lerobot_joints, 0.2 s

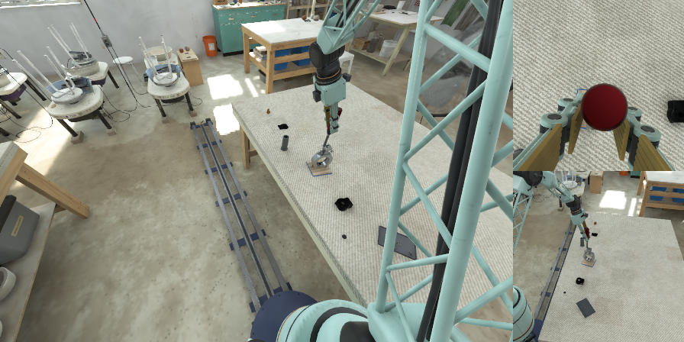R joints -11 35 102 -32 44 104, 822 25 307, 13 -35 -93, -94 -35 0, 35. Torso joints 155. Base. Head 12 50. Camera 55 226 820, 63 13 -77, 21 -98 0
{"j1.pos": -10.9, "j2.pos": 34.5, "j3.pos": 102.3, "j4.pos": -32.1, "j5.pos": 43.9, "j6.pos": 103.8, "grip.pos": 20, "t1.pos": 155.0, "forward.pos": 0.0, "left.pos": 0.0, "turn_left.pos": 0.0, "pan.pos": 12.0, "tilt.pos": 50.1}

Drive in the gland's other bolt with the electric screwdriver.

{"j1.pos": -10.8, "j2.pos": 34.7, "j3.pos": 102.5, "j4.pos": -32.3, "j5.pos": 43.4, "j6.pos": 103.9, "grip.pos": 11, "t1.pos": 154.9, "forward.pos": 0.0, "left.pos": 0.0, "turn_left.pos": 0.0, "pan.pos": 12.0, "tilt.pos": 50.1}
